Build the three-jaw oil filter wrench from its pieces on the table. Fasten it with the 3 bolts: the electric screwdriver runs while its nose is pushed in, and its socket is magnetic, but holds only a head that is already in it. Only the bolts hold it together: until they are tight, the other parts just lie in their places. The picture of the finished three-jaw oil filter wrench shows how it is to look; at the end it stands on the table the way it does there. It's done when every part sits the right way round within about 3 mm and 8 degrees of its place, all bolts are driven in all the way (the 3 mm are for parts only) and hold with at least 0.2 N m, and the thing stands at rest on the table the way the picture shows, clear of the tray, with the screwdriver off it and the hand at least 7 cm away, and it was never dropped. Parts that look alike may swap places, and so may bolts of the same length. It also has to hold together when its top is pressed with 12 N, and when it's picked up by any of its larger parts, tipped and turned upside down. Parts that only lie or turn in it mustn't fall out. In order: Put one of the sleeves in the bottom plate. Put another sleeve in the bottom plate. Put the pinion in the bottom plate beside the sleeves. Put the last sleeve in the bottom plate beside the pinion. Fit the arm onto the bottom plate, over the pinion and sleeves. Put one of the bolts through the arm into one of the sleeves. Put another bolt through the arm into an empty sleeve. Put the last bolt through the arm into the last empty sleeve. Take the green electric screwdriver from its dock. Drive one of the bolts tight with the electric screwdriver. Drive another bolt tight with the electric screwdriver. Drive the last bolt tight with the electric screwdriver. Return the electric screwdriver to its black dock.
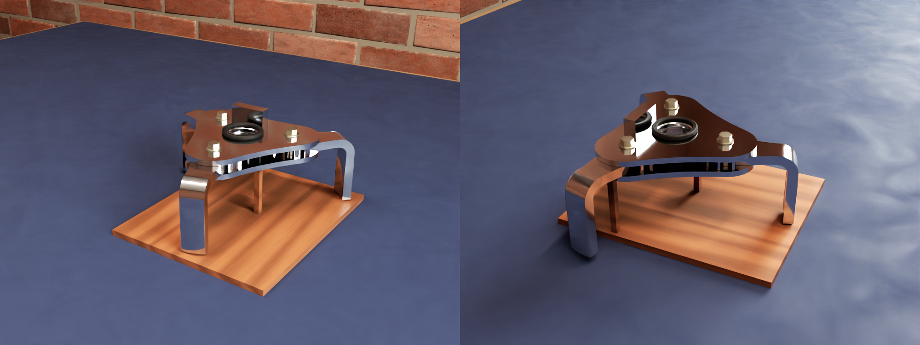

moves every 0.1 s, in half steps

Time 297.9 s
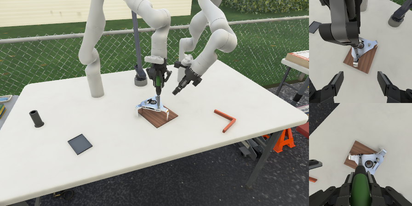C535 R503617456500600500407500537030e445507498 L527619449452584524545500589075e566519501

R497514499
R497516499
hold
hold
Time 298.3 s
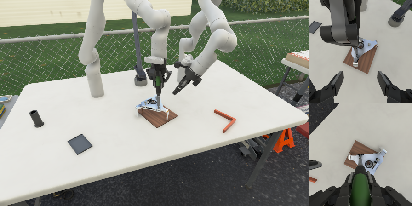C535 R503617456500600500407500537030e445507497 L527619449452584524545500589075e566519501

R498516501
hold
R498516501
R497518499
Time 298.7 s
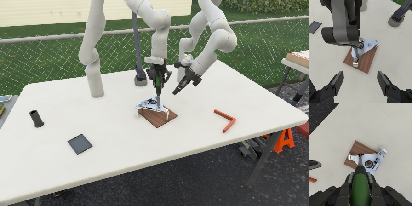C535 R503617456499600500407500537030e445507497 L527619449452584524545500589075e566519501

hold
hold
hold
hold
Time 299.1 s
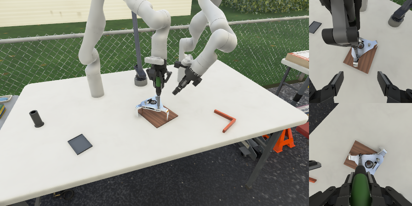C535 R503617456500600500407500537030e445507497 L527619449452584524545500589075e566519501

R498518501
hold
hold
hold
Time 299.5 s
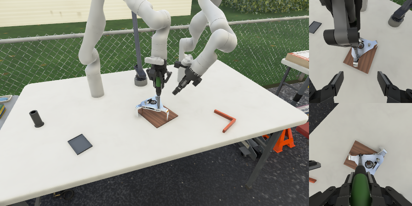C535 R503618456499600500407500537030e445507497 L527619449452584524545500589075e566519501

hold
R497516499
R497518499
hold
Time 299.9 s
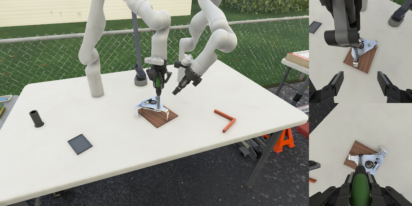C535 R503618456500600500407500537030e445507497 L527619449452584524545500589075e566519501

hold
hold
hold
R497518499
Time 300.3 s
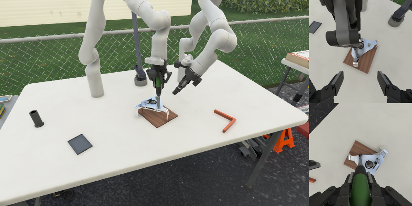C535 R503618456499600500407500536030e445507497 L527619449452584524545500589075e566519501

hold
hold
hold
hold
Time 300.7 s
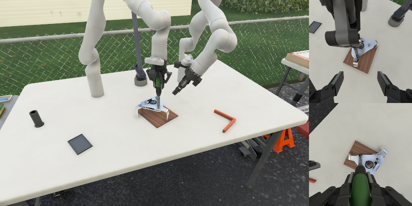C535 R503618456499600500407500537030e445507497 L527619449452584524545500589075e566519501

R497516499
hold
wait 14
Re496502484
hold
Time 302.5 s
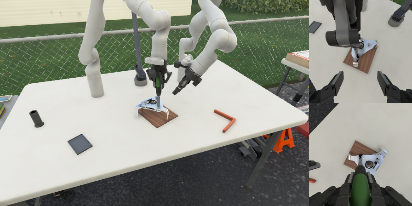C535 R503618456499600500407500537030e445507496 L527619449452584524545500589075e566519501

hold
hold
hold
hold
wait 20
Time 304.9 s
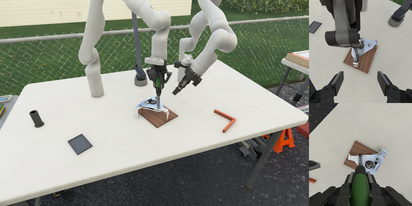C535 R503618456499600500407500537030e444507495 L527619449452584524545500589075e566519501

hold
R497518499
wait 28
R496514500
R496512500
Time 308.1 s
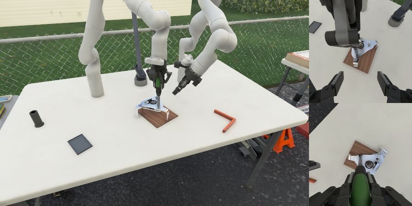C535 R503618456500600500407500537030e444507495 L527619449452584524545500589075e566519501

R496504500
R496494500
R496482500
R492474501
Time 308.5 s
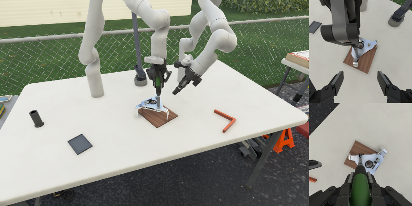C535 R503617456500600499407500537030e443507496 L527619449452584524545500589075e566519501

R483464505
R473466509
R460474518
R449478523
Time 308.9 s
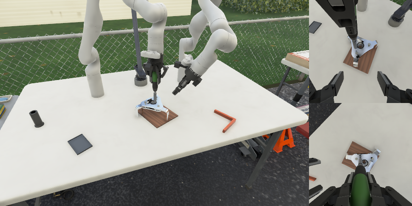C535 R497611458499600499407499537030e437503499 L527619449452584524545500589075e566519501

R443490525
R443500525
R454506519498500501500
R468506513
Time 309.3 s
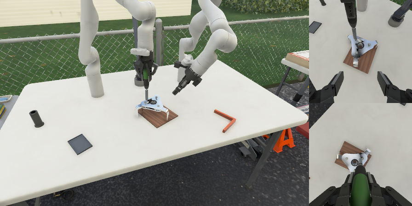C535 R486610463499600498407500537030e427499503 L527619449452584524545500589075e567519501

R483506507
R493506503501500502500
hold
hold
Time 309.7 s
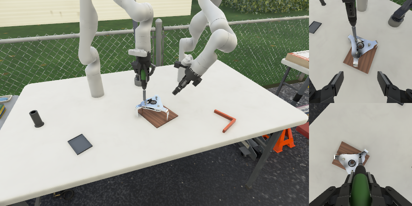C535 R484612464498600498407499537030e427499504 L527619449452584524545500589075e566519501

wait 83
R500500500
R502504499
R503510501
R503514501502500499500
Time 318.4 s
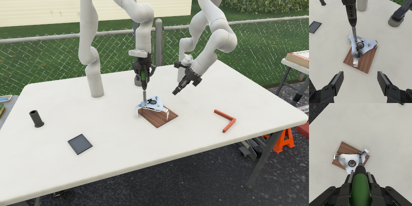C535 R484613464498600498407499537030e427499504 L527619449452584524545500589075e566519501

R503514501
R502512499
R501514502
R499516503
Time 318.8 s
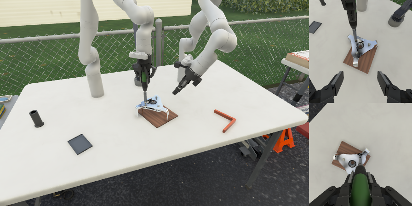C535 R485615464499600499407499537030e428499503 L527619449452584524545500589075e566519501

R499514503
R498514501
R501508502
R501512502
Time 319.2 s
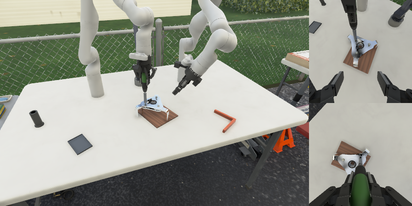C535 R484616464499600499407499537030e429499503 L527619449452584524545500589075e566519501

R499512503
R498512501
R499512503
R499514503500500500500
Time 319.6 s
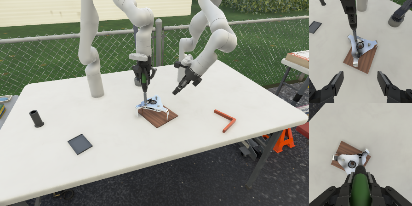C535 R484617464499600499407499537030e429499503 L527619449452584524545500589075e566519501

hold
R500514500
hold
R501514502
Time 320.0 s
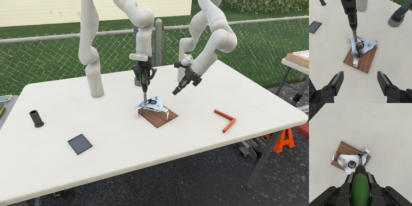C535 R485617464498600499407499537030e429500502 L527619449452584524545500589075e566519501

R499514503
hold
R498514501
hold
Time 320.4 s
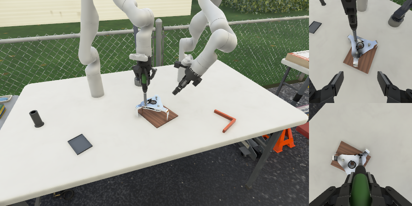C535 R484617464499600498407499537030e429499503 L527619449452584524545500589075e566519501

R500514500
R500516500
hold
R498516501
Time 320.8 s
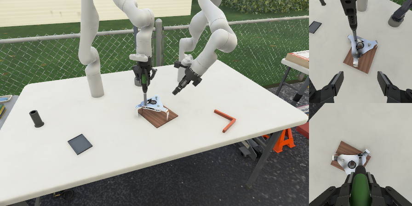C535 R485617464498600498407499537030e429500502 L527619449452584524545500589075e566519501

hold
hold
hold
hold
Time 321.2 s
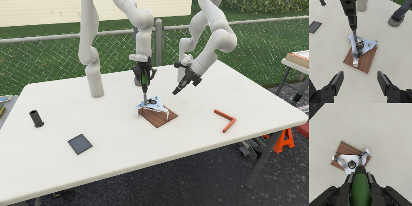C535 R484617464499600498407500536030e429500503 L527619449452584524545500589075e566519501

hold
R498514501
R498516501
hold
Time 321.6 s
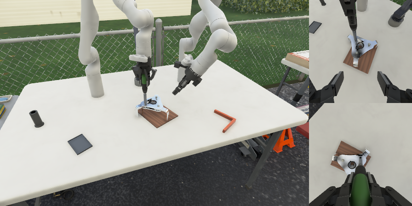C535 R484618463499600499407499537030e429500502 L527619449452584524545500589075e566519501

R499516503
hold
hold
hold
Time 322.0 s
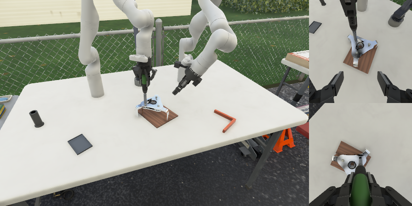C535 R484618463499600499407499536030e429500502 L527619449452584524545500589075e566519501

hold
hold
hold
hold
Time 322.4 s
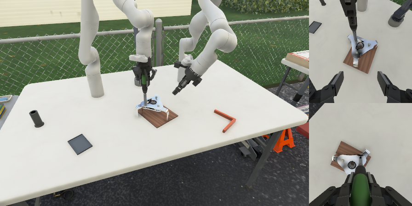C535 R484618463499600499407499537030e429500502 L527619449452584524545500589075e566519501

hold
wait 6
Re495502483
hold
hold
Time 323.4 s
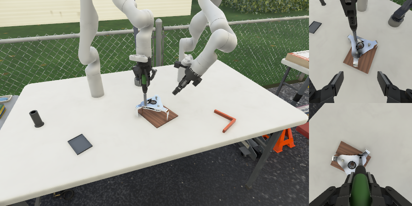C535 R484618464499600498407499537030e428500500 L527619449452584524545500589075e566519501

hold
hold
hold
R499512503
R499508503
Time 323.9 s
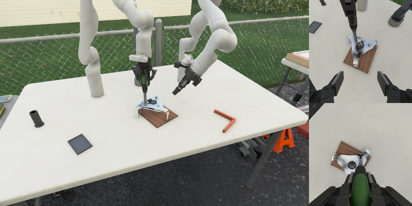C535 R484618463499600498407499537030e428500500 L527619449452584524545500589075e566519501

R499502503
R498494501
R499484503
R501474504
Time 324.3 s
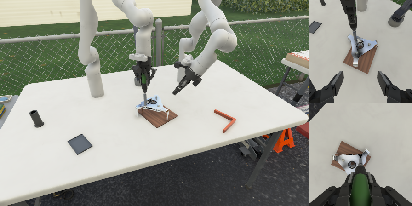C535 R484616464499600498407500537030e427499501 L527619449452584524545500589075e566519501

R511464511
R521466520
R534474530
R545480536
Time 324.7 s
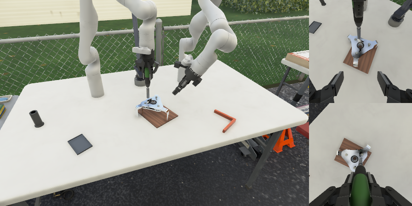C535 R490610468499600499407499537030e427499503 L527619449452584524545500589075e566519501

R549492541
R547502541498500501500
R537508533
R526508522
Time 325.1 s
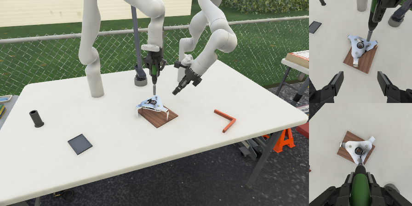C535 R498610476498600498407499537030e433501504 L527619449452584524545500589075e566520501

R515508511
R507506508
hold
R498500501
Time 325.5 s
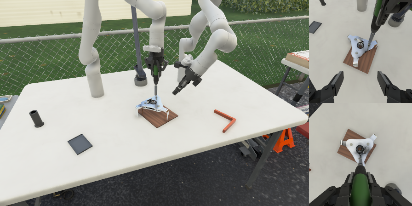C535 R500611477498600498407499537030e434501504 L527619449452584524545500589075e566519501

hold
hold
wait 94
R500500500
R502504499
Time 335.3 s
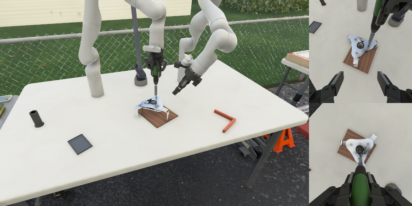C535 R500612477499600498407500537030e434501504 L527619449452584524545500589075e566519501

R501510497501500497500
R501512497
R501512497
R502512499
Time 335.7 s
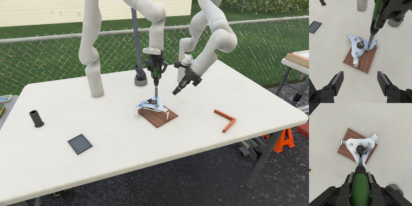C535 R500614477500600498407500537030e435501503 L527619449452584524545500589075e566519501

R500514500
R500514500
R502512499
R502514499
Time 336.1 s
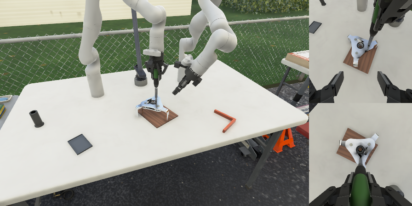C535 R500616477499600498407500537030e436502503 L527619449452584524545500589075e566519501

R500512500
hold
R500512500
R500512500
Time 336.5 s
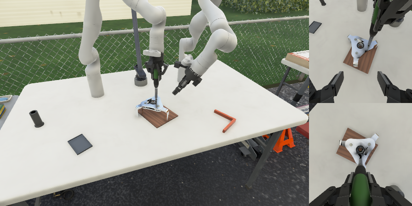C535 R500617476499600498407500537030e436502503 L527619449452584524545500589075e566519501

R500514500
hold
hold
R500514500
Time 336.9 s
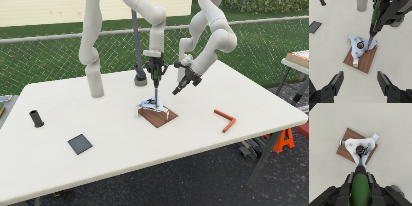C535 R500617476499600498407500537030e436502503 L527619449452584524545500589075e566519501

hold
hold
R501514502
hold
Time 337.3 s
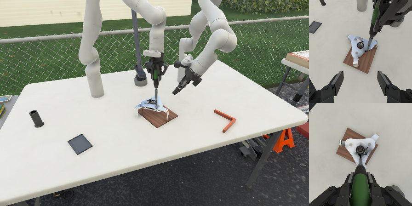C535 R500617477499600498407500537030e436502503 L527619449452584524545500589075e566519501

R500514500
hold
hold
R498514501
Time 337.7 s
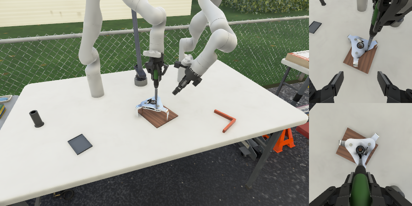C535 R500617476499600498407500537030e436502503 L527619449452584524545500589075e566519501

hold
hold
R500514500
hold
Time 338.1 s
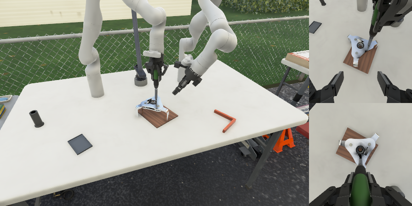C535 R500618476499600498407500537030e436502503 L527619449452584524545500589075e566519501

R498516501
hold
hold
R497516499
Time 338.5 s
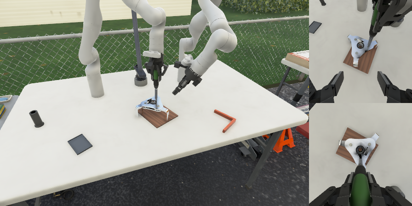C535 R500618476499600498407500537030e436502503 L527619449452584524545500589075e566519501

hold
R498516501
hold
hold
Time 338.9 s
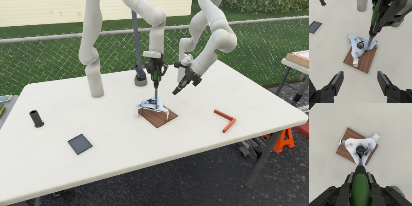C535 R500618476499600498407500536030e436502503 L527619449452584524545500589075e566519501

hold
R500516500
hold
hold
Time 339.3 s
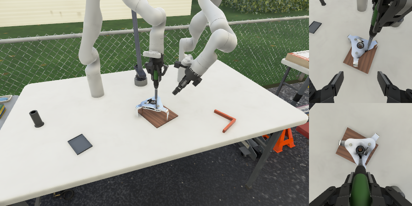C535 R500618476499600499407500537030e437502503 L527619449452584524545500589075e566519501

hold
hold
R498514501
hold
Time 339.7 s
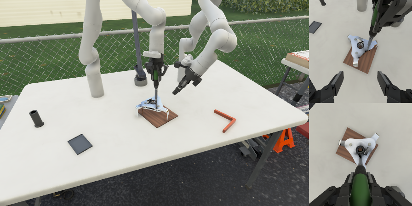C535 R500618476499600498407500537030e436502503 L527619449452584524545500589075e566519501

hold
hold
hold
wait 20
R500516500
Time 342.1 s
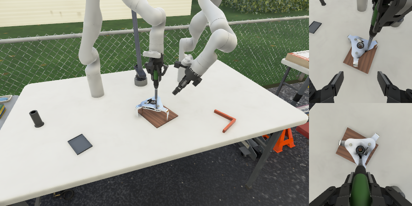C535 R500618476499600498407500537030e436502503 L527619449452584524545500589075e566519501

hold
hold
hold
hold
